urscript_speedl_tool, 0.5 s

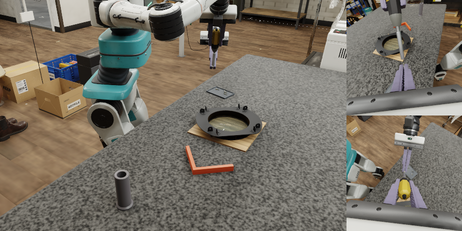R 167 349 1210, 5 87 50, 99 0 -11, 29. L 177 485 1309, -8 67 -74, -99 -1 10, 3. Base. Camera 1400, 0 49 87, 100 0 0

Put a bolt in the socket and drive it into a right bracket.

speedl(in_tool([0.000, 0.000, 0.000, 0.00, 0.00, 0.00]), a=5) # right
rq_move(217) # right
speedl(in_tool([0.003, 0.001, 0.009, 0.02, 0.00, 0.00]), a=5) # left
rq_move(255) # left
set_base([0.000, 0.000, 0.000])
